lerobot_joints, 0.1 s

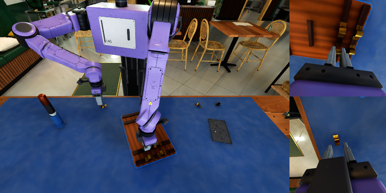R joints 88 30 63 122 -84 -82 6, 332 -67 64, 1 -3 -100, 91 41 0, 36. L joints 117 4 0 89 5 -32 -48, 523 274 43, 0 0 -100, 82 57 0, 18. Torso joints 775. Base. Camera 825 336 634, -72 -18 -68, -26 96 2
{"right_j1.pos": 88.4, "right_j2.pos": 29.7, "right_j3.pos": 62.7, "right_j4.pos": 122.3, "right_j5.pos": -84.2, "right_j6.pos": -81.9, "right_j7.pos": 5.9, "right_grip.pos": 39, "left_j1.pos": 116.7, "left_j2.pos": 4.4, "left_j3.pos": -0.5, "left_j4.pos": 88.9, "left_j5.pos": 5.2, "left_j6.pos": -32.1, "left_j7.pos": -48.3, "left_grip.pos": 19, "t1.pos": 775.1, "forward.pos": 0.0, "left.pos": 0.0, "turn_left.pos": 0.0}

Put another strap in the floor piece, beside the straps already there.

{"right_j1.pos": 88.5, "right_j2.pos": 29.8, "right_j3.pos": 62.7, "right_j4.pos": 122.3, "right_j5.pos": -84.2, "right_j6.pos": -81.9, "right_j7.pos": 5.9, "right_grip.pos": 39, "left_j1.pos": 116.4, "left_j2.pos": 4.4, "left_j3.pos": -0.5, "left_j4.pos": 88.7, "left_j5.pos": 5.2, "left_j6.pos": -31.9, "left_j7.pos": -48.4, "left_grip.pos": 0, "t1.pos": 775.1, "forward.pos": 0.0, "left.pos": 0.0, "turn_left.pos": 0.0}
